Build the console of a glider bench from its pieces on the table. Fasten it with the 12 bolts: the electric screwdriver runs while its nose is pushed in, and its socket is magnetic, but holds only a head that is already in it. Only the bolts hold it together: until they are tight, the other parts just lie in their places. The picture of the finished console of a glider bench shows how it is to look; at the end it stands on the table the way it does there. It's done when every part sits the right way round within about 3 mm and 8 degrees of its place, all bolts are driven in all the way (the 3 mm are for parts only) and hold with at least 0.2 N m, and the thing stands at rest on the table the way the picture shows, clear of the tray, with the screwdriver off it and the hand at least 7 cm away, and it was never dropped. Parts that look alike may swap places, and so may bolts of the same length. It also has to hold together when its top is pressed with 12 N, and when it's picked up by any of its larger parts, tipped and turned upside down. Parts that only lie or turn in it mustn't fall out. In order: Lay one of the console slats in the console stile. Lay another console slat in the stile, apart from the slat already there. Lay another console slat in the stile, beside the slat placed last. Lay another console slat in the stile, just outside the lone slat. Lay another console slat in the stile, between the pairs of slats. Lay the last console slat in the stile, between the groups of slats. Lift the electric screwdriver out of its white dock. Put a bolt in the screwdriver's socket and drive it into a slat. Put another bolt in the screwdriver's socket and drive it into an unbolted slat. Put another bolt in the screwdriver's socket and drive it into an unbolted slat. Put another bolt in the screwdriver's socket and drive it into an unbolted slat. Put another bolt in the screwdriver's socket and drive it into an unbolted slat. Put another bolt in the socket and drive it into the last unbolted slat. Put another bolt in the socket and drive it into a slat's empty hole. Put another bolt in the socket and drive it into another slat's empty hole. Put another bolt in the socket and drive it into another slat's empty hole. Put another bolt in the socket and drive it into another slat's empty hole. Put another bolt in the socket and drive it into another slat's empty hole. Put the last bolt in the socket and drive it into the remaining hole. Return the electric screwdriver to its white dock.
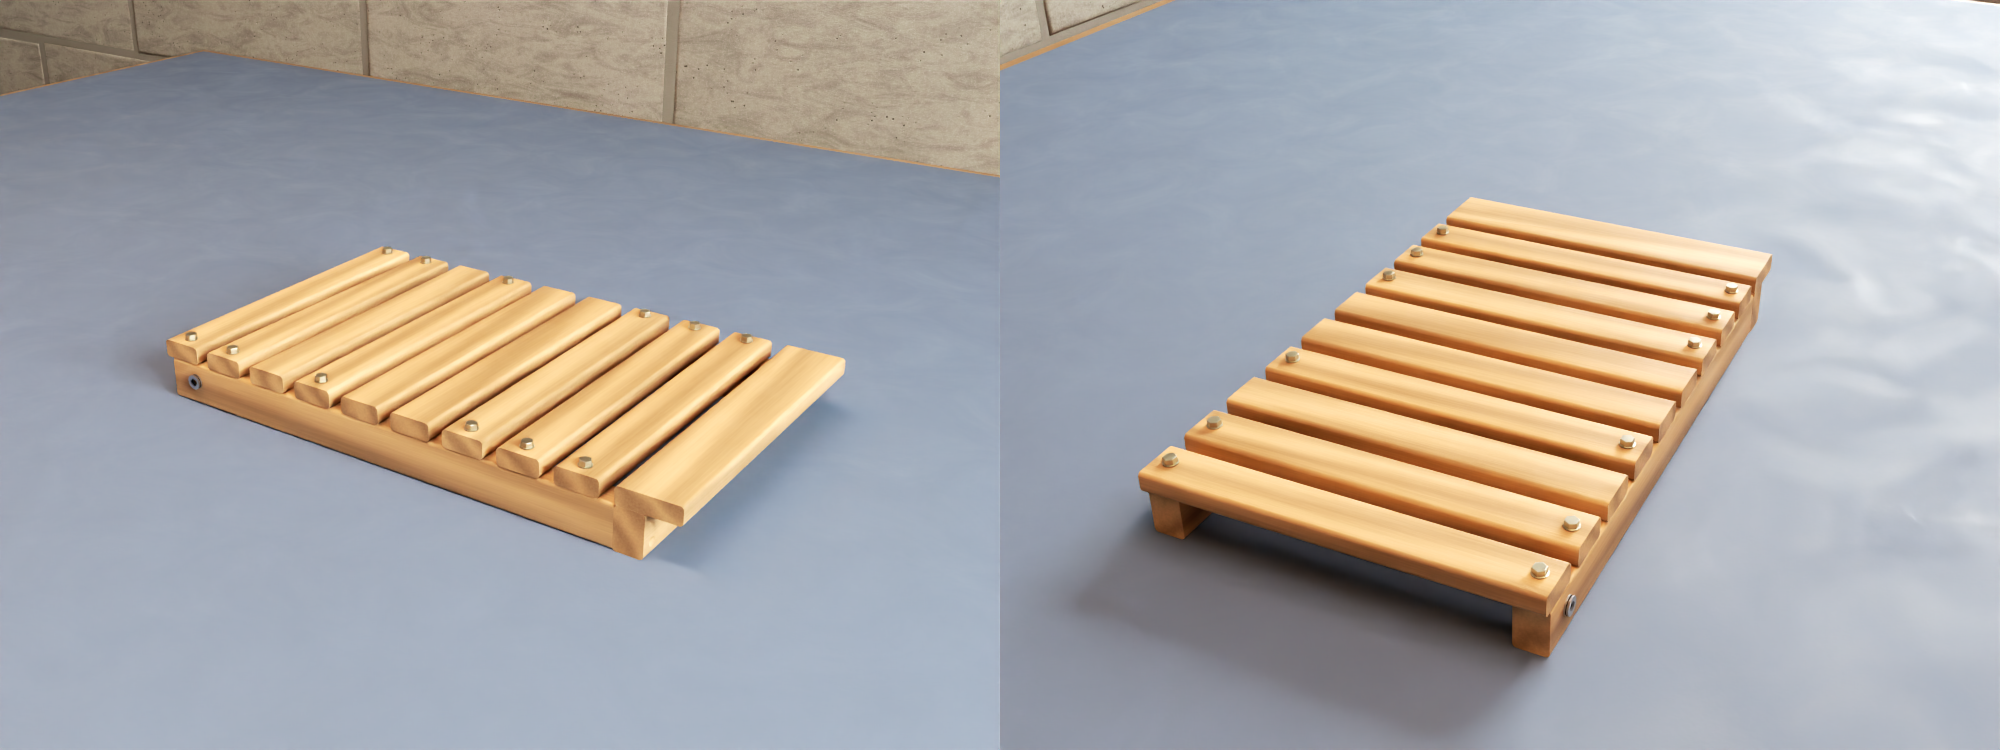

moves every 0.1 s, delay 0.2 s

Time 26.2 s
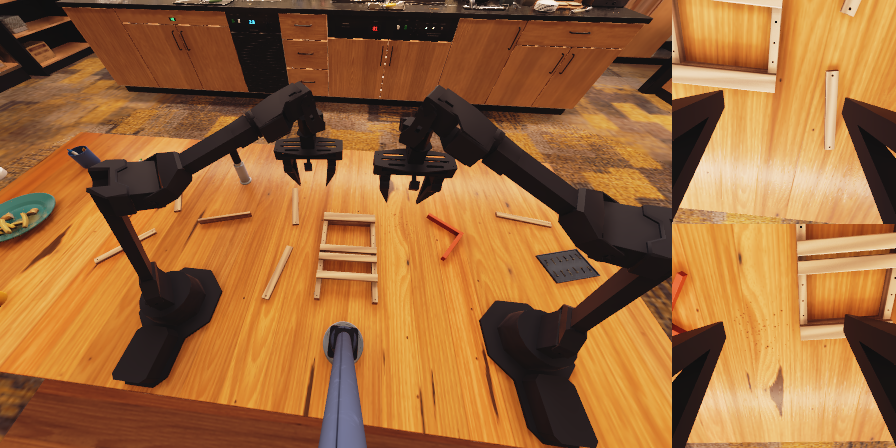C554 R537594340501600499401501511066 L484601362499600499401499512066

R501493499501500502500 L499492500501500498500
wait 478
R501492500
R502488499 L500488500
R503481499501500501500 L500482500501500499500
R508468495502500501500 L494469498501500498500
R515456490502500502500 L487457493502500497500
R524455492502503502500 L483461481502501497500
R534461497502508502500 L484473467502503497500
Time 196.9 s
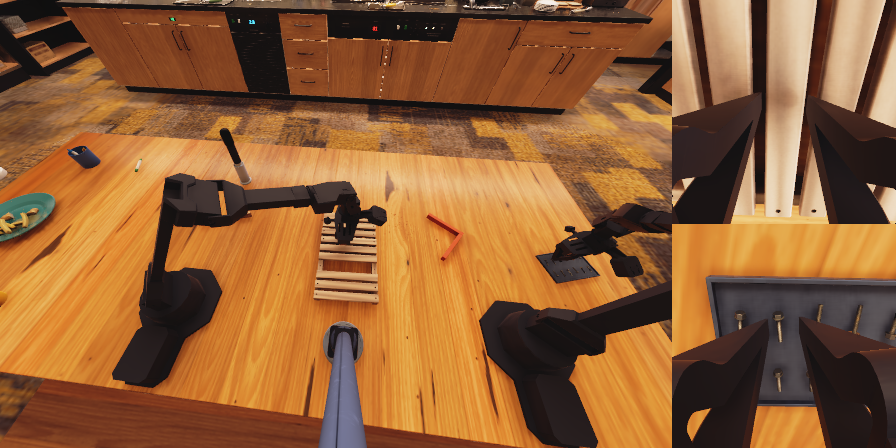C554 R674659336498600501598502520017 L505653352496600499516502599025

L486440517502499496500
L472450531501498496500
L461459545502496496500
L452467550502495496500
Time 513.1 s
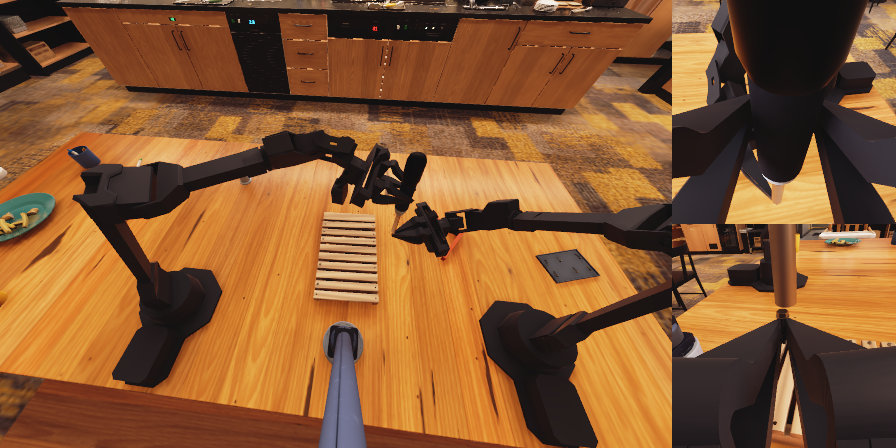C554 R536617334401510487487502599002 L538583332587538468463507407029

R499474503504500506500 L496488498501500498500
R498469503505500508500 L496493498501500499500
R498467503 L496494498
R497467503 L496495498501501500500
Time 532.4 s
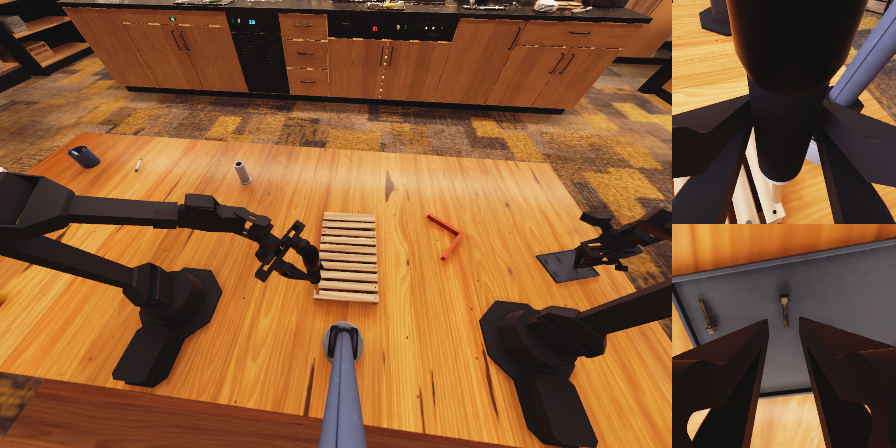C554 R687659330498600502400498498017 L490614304581538454448507415029

hold
hold
hold
hold
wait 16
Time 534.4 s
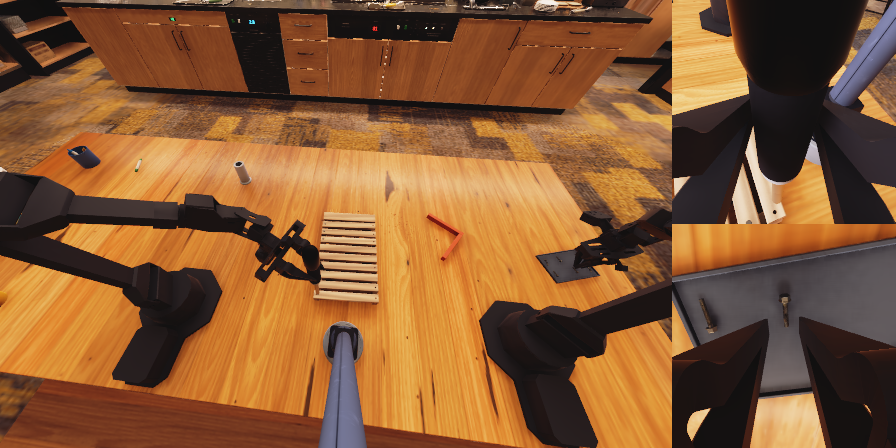C554 R687659330498600502400498498017 L490614304581538454448507415029

hold
hold
hold
hold
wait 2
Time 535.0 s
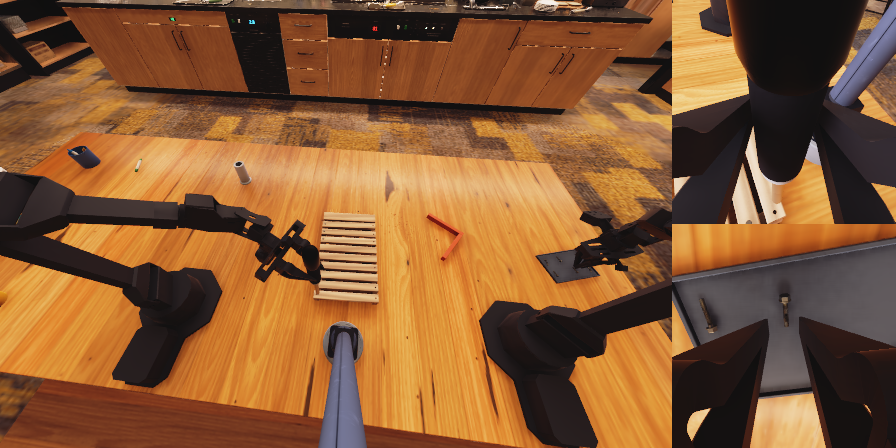C554 R687659330498600502400498498017 L490614304581538454448507415029

hold
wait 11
R503495503501500498492
R502499501501500499500 L501493501500500497500
R501503499 L499498502499500498500
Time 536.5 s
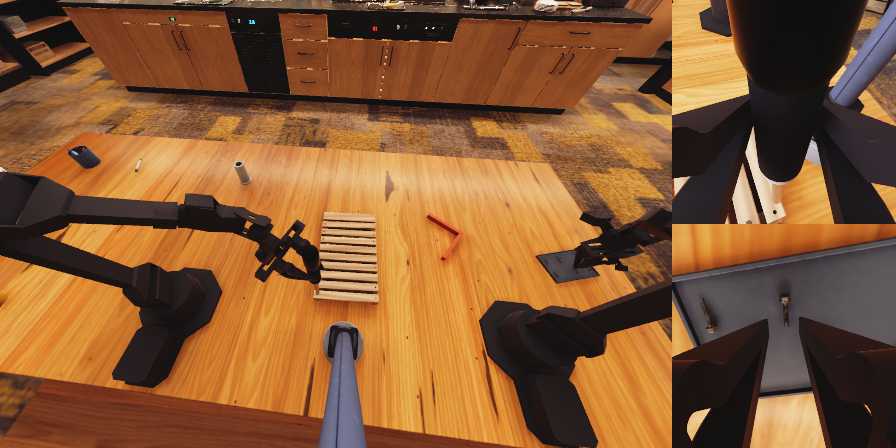C554 R687659330498600502400498498017 L490614304581538454448507415029

R500506498500501500500 L498501503
R499508496500501500500 L498503503
R500507497 L499502503
R501505498 L500500502
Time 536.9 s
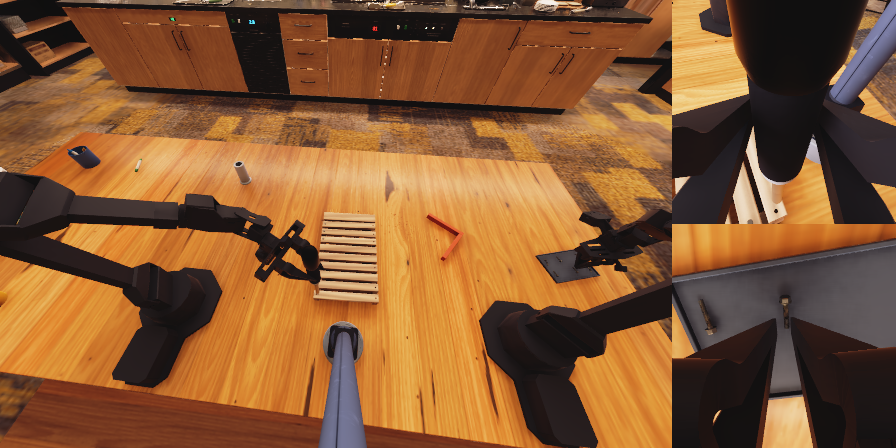C554 R687660330499600502400499498008 L490615304581537454448507415029

L500499501
R501501499500501499492 L501498501
R502498501501500499500 L501498500
R503496502 L501498500
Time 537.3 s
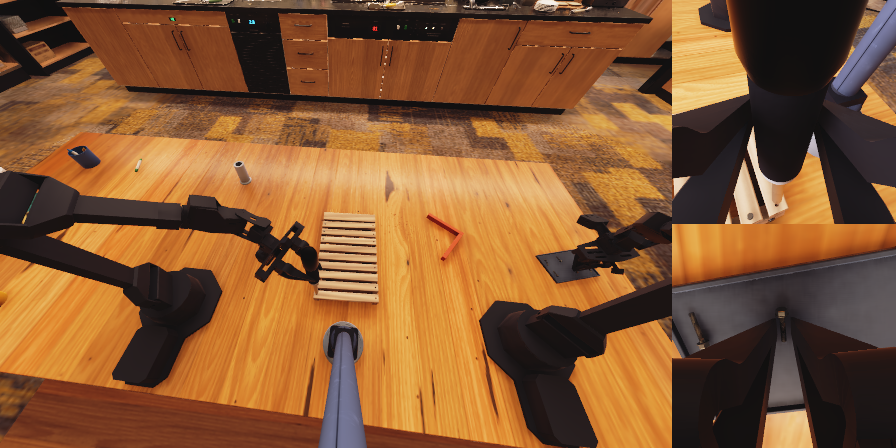C554 R687662329498600501400498498008 L489617305581537454448507415029

R503495502 L501500500500499499500
R503495502501500498500
L501501500
R503494502
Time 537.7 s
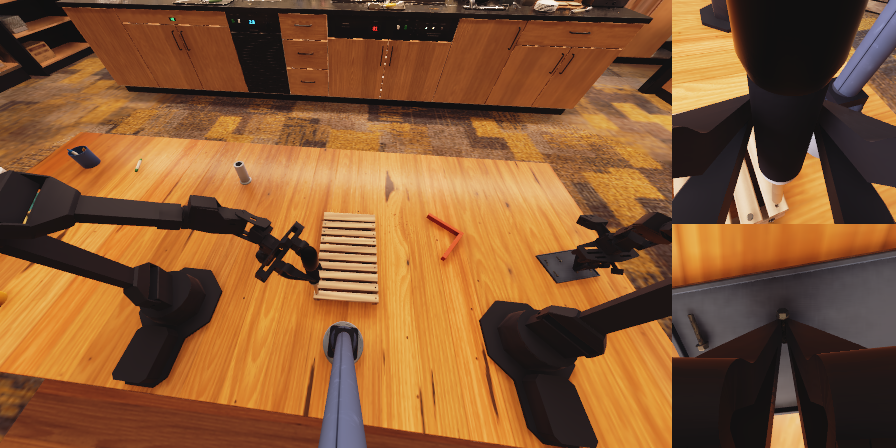C554 R687662329498600501400498498002 L489617305581536454449507414029

R504487503502500498500 L501499499501501499500
R506478504 L501496499502501498500
R506468505503500497500 L501495499
R507460505
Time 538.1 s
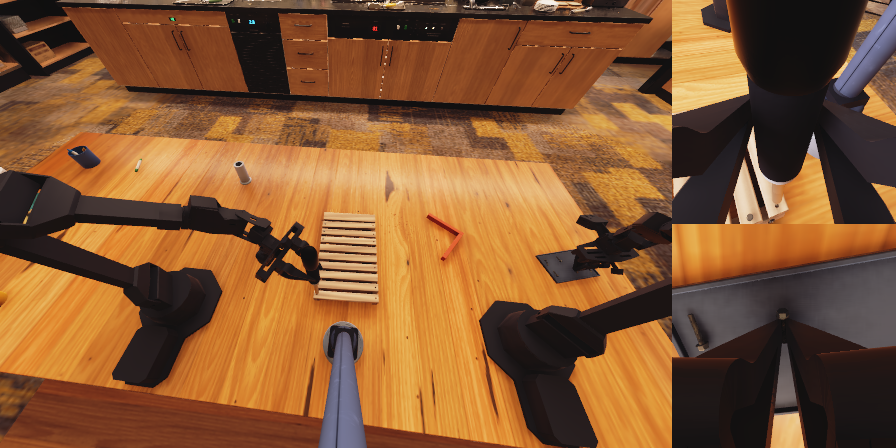C554 R687662329498600501400498498002 L489617305581536455449506414029

R505461504
R504466504
R503476503502500498500
R503485502
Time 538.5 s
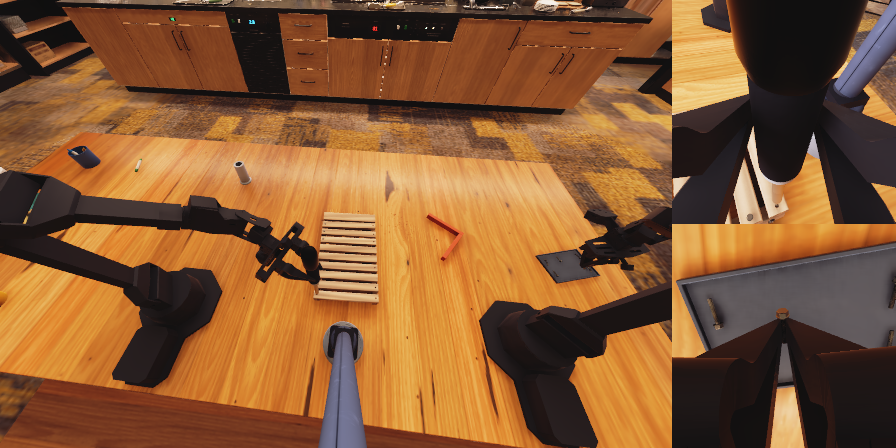C554 R687655329499600502400499498002 L489617305581536455449506414029

R503490502501500499500
hold
R504492503
hold
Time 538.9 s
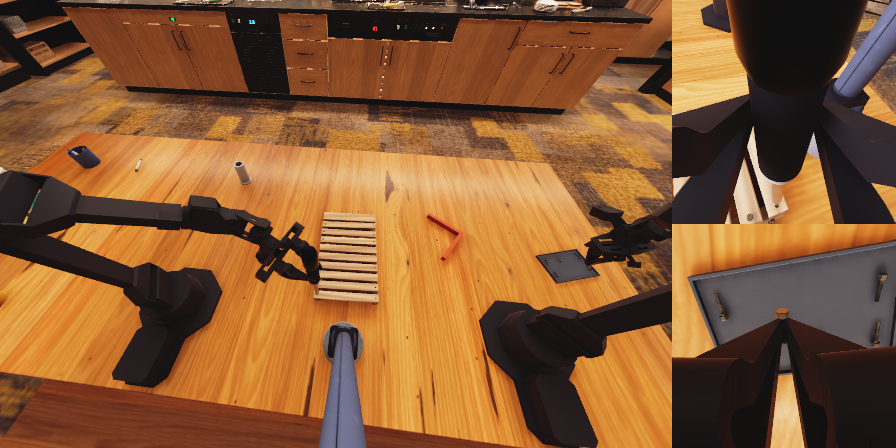C554 R686651329498600501400498498002 L489617305581536455449506414029

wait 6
L500495499
L497497499
L496499499502501499500
L495502499
L495504500502500500500
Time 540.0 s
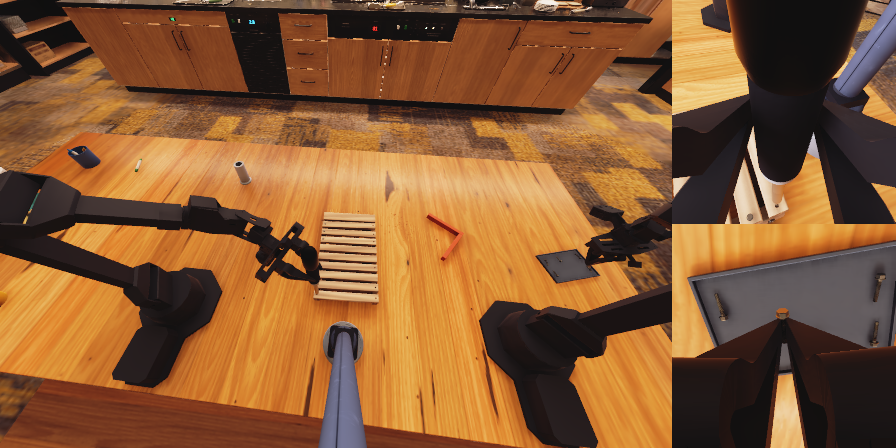C554 R686651329498600501400498498002 L489618305581536454449507414029

L495506501502500501500
L496505501
hold
hold
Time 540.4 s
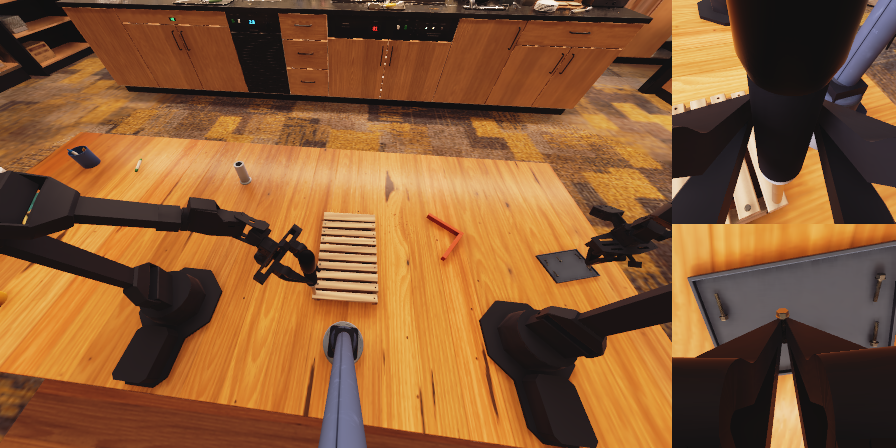C554 R686651329498600501400498498002 L488620305580538454448508415029

hold
L500498502
L502496501499499499500
L504493501499500498500
L505491502499500497500
L505490502
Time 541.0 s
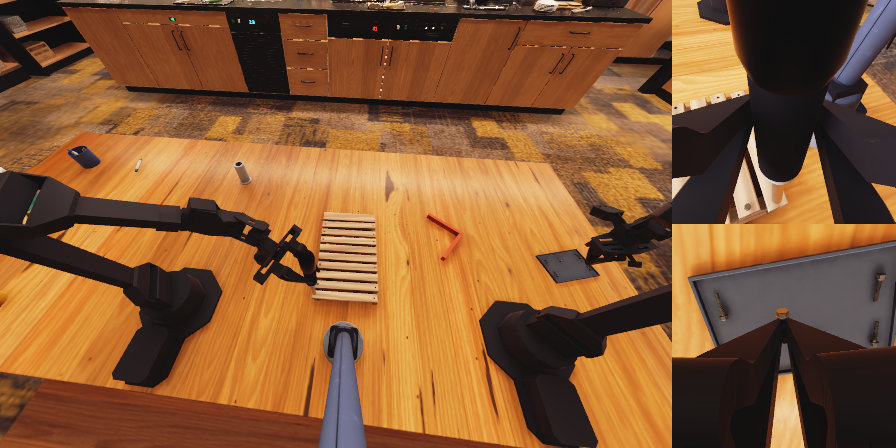C554 R686651329498600501400498498002 L488620305581538455448508415029

L505489502500500497500
R504493503
hold
hold
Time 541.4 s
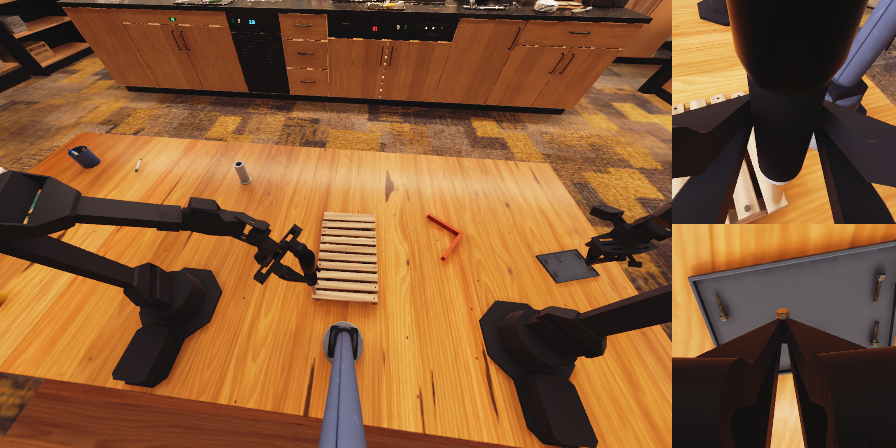C554 R686651329498600501400498498002 L488620305581538454448507415029

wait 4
L504489501
L504485501501500496500
L504481501501500495500
L506482501501500496500
L509485500
L510486500
L510488500500500497500
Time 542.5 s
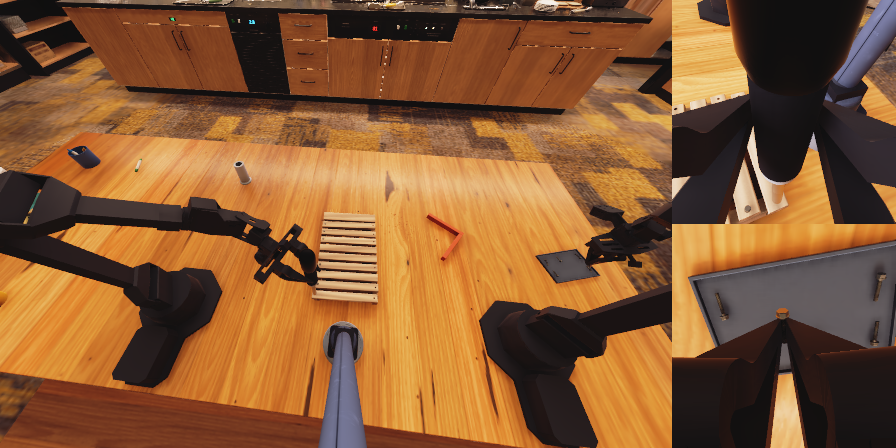C554 R686651329498600501400498498002 L488619305581538454448507415029

L507492500
L504496501499499498500
L502497501
L501497501
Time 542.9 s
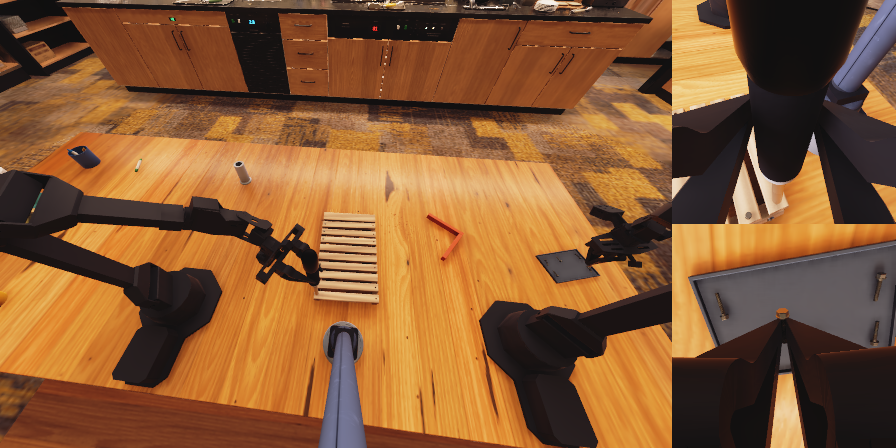C554 R686651329498600501400498498002 L489619305580537454448507415029

L500497500
hold
L501498500499499499500
L501500500500499500500
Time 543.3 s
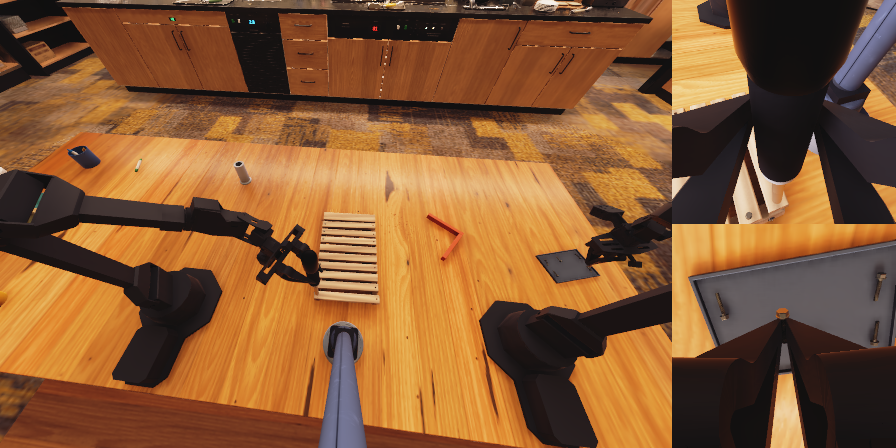C554 R686651329498600501400498498002 L489620305581537454448508415029

L501500500
hold
hold
hold
hold
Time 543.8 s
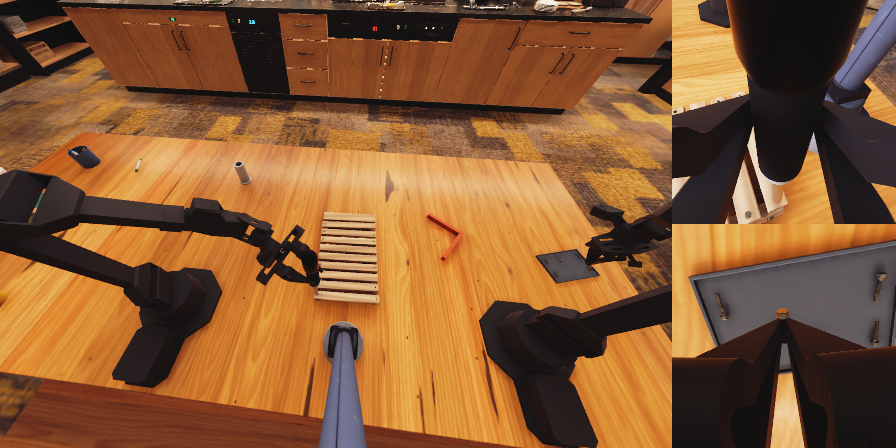C554 R686651329498600501400498498002 L489620305581537455449507414029

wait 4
L501498500
L501492500501500498500
L502485501502500496500
L503482501
L504481501
L505483502500500496500
L506486501500500496500
L503491501500500497500
L501494501499500498500
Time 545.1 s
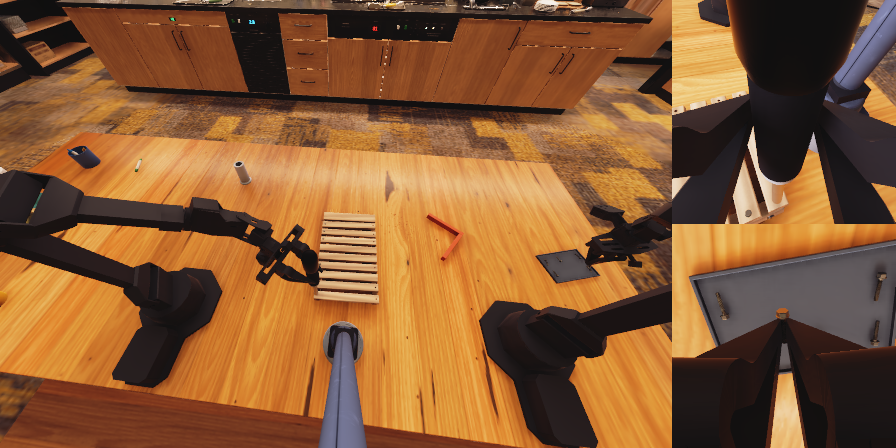C554 R686651329498600501400498498002 L489619305581538455449507415029

L500496501
hold
L500497501
hold
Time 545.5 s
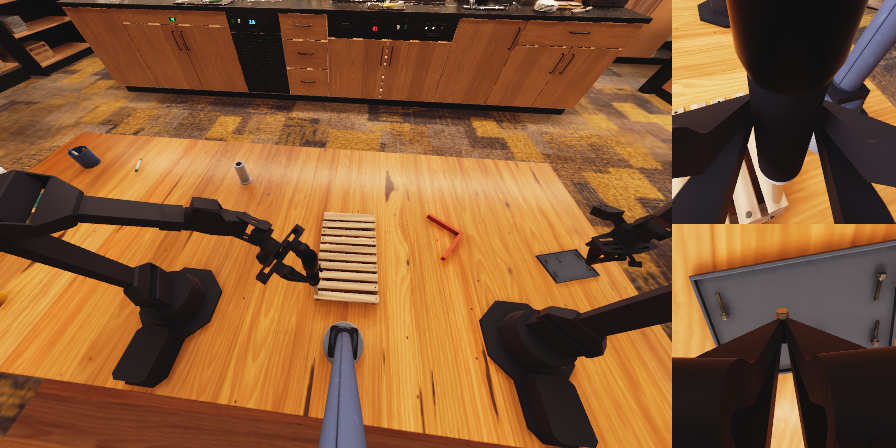C554 R686651329498600501400498498002 L489619305581537454448507415029

L500498501500500499500
L500500501
hold
hold
L500500500
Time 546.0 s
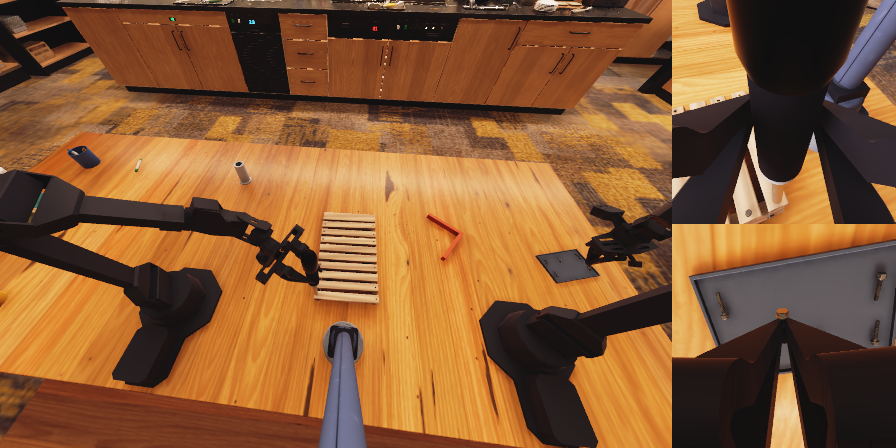C554 R687651329498600501400498498002 L489620305581537454448507415029

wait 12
L500500500
R503491503502500498500
R504482504
R505471504503500497500
R505457505
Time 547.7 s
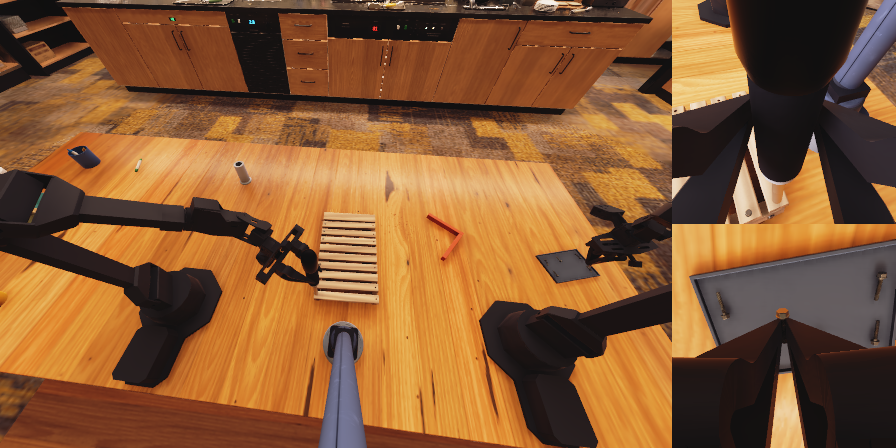C554 R687651329498600501400498498002 L489620305581537454448507415029

R503449507
R497448515504502497500
R488452526504504498500
R476466541505506500500
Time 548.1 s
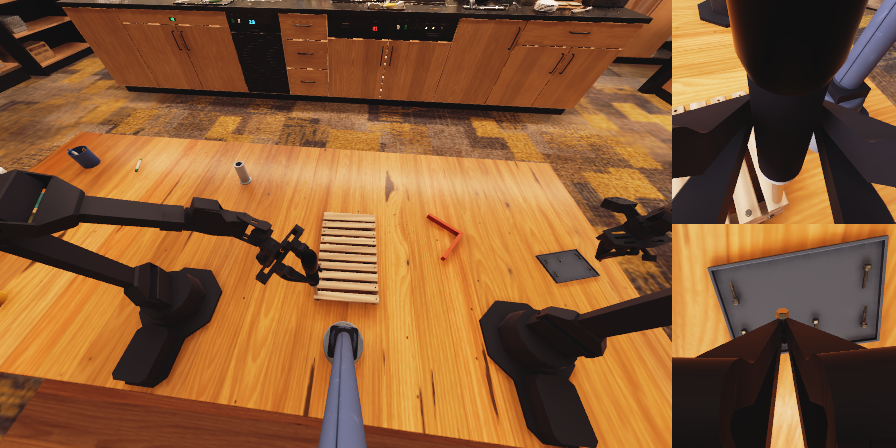C554 R687642329498600502400498498002 L489620305581537454448507415029

R467479552505507502500
R460487557506508502500
R455492558505508503500
R451495554505508503500
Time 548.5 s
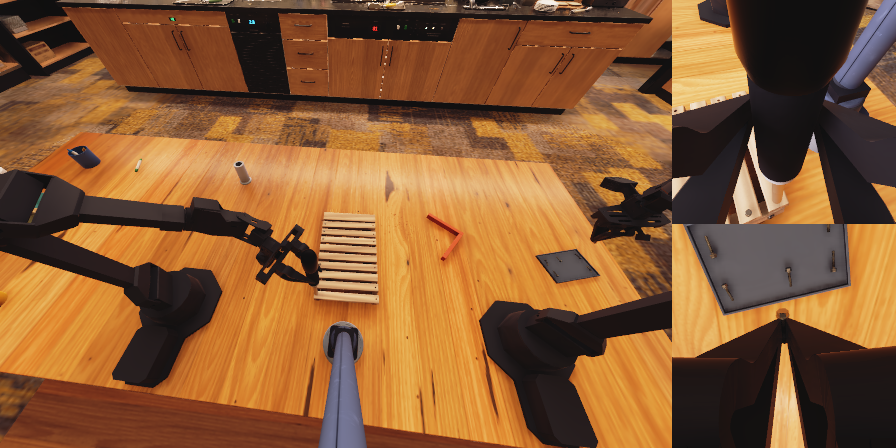C554 R679633341497600505400497506002 L489620305581537454448507415029

R448496552505509504500
R445496548505509504500
R443496544504509505500
R440497540504508505500
